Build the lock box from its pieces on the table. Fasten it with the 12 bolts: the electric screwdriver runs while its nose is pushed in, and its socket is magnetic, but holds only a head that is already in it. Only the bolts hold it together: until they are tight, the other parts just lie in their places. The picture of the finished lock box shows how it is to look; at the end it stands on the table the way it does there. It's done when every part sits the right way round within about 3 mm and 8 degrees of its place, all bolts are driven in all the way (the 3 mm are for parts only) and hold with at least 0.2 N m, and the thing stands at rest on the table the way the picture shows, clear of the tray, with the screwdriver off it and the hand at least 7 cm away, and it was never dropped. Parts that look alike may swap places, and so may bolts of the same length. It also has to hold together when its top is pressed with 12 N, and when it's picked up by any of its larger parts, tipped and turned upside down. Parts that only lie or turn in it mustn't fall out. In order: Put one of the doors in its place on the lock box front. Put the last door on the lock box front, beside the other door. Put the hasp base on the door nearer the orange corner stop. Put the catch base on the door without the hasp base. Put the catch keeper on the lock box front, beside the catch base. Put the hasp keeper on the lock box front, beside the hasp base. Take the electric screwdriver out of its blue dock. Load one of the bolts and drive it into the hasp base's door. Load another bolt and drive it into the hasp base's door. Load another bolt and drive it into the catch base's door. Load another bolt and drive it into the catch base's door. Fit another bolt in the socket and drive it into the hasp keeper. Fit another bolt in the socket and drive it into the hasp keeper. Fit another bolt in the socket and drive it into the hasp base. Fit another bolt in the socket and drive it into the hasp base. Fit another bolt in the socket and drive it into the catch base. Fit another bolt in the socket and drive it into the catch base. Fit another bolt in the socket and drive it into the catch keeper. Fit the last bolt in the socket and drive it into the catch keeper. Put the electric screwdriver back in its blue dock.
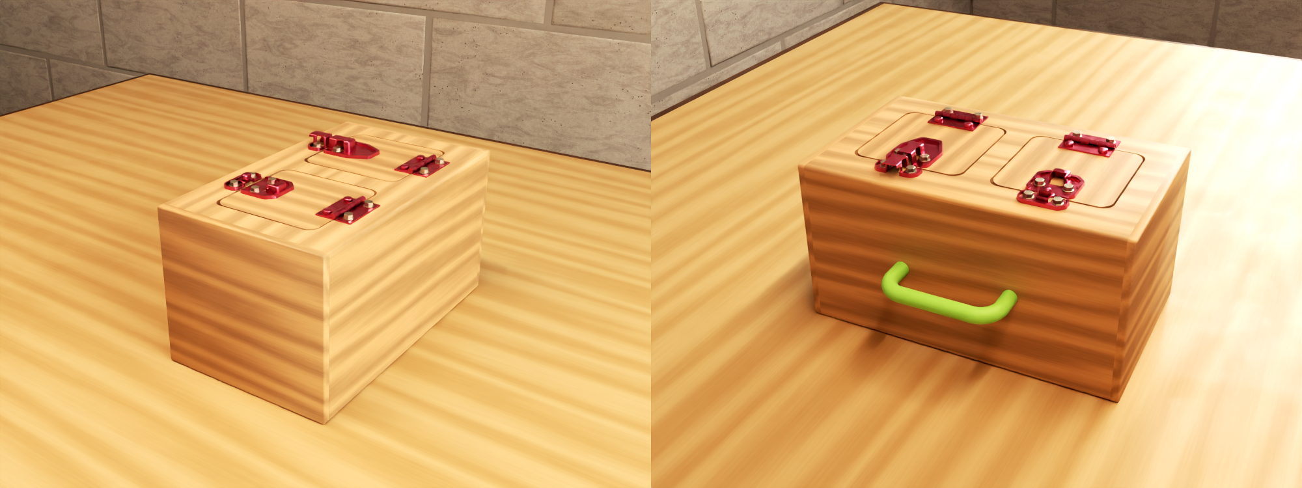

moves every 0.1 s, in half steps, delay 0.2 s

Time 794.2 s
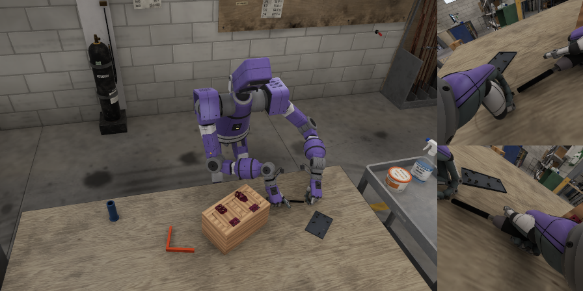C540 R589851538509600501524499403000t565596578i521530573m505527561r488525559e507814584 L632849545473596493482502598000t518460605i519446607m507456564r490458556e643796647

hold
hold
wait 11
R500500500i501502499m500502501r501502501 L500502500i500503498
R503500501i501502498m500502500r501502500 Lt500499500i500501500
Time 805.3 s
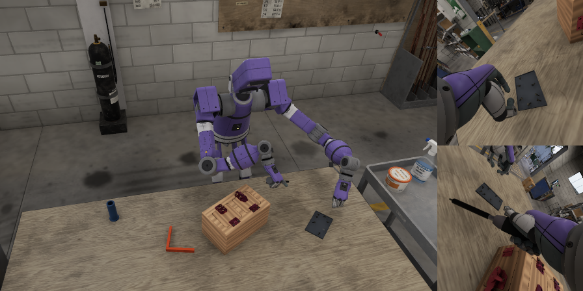C540 R575806531477594476576502435000t565596578i521530572m506527561r489524558e498788549 L656818517497600501537500593007t517469606i518437608m506457574r490460566e647778606

R482430489484472512500e482452471 L506492493
R479430488484472512500 L501496497499502498500
R476436487483470510500
R471444485484470508500
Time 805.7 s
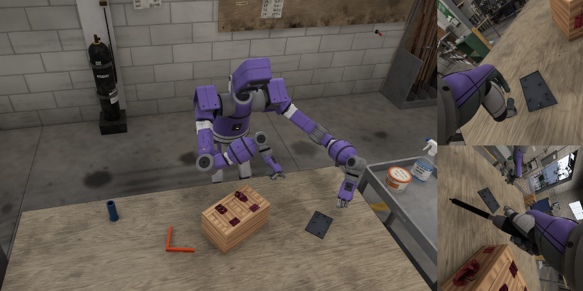C540 R571790528476588459589503454000t565596578i521530572m506527561r489524558e494778543 L658815514500600500542500591007t517469606i518437608m506457574r490460566e646776603

R461450478484472508500
R454458473483472506500
R447466467482470504500
R444474464482470504500
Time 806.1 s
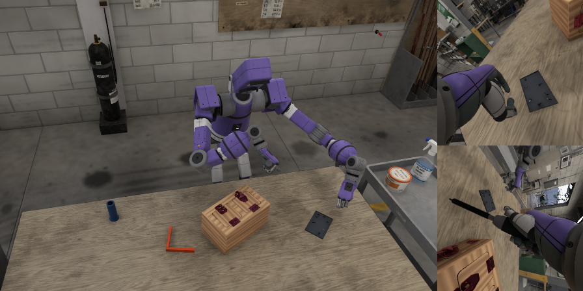C540 R564778523481580443597504474000t565596578i521530572m506527561r489524558e483771541 L658815514500600500543500590007t517469606i518437608m506457574r490460566e646776603

R441476463482470504500 L500500500
R439476464481472502500
R439476464480472500500
R438478462482470499500
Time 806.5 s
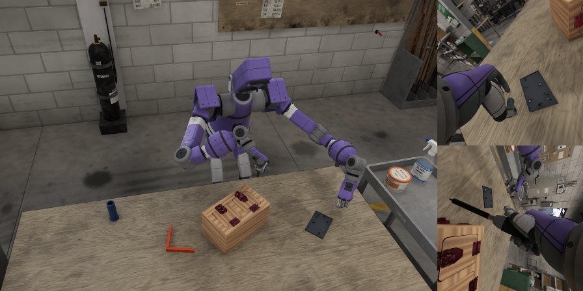C540 R552772515494570428600505496000t565596578i521530572m506527561r489524558e463769545 L658815514500600500543500591007t517469606i518437608m506457574r490460566e646776603

R438478461482470499500
R438480461481470498500
R438482462480470496500
R438486461480470496500
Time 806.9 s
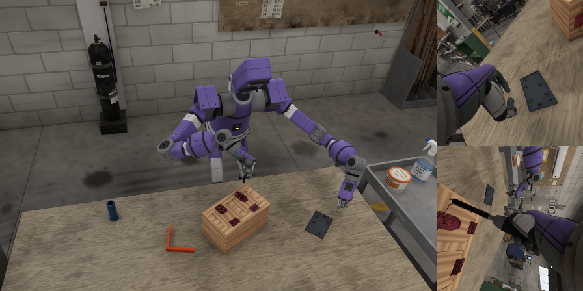C540 R539767506511558419598506518000t565596578i521530572m506527561r489524558e443765556 L658815514500600500543500591007t517469606i518437608m506457574r490460566e646776603

R434492458481470493500
R436498457481470493500
R439502460483472492500
R445506462483474492500
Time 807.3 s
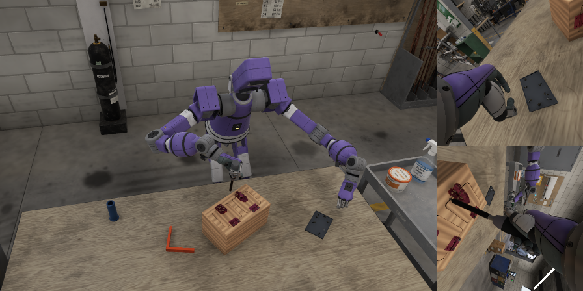C540 R526765497531546417592506538000t565596578i521530572m506527561r489524558e431760567 L658815514500600500543500591007t517469606i518437608m506457574r490460566e646776603

R458508471489480494500e496510511
R471510480491484495500
R484508490495490498500
R493510494
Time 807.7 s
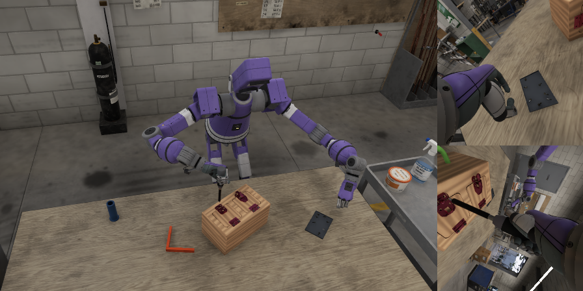C540 R516765490548534419585506553000t565596578i521530572m506527561r489524558e429763570 L658815514500600500543500591007t517469606i518437608m506457574r490460566e646776603

hold
hold
hold
hold
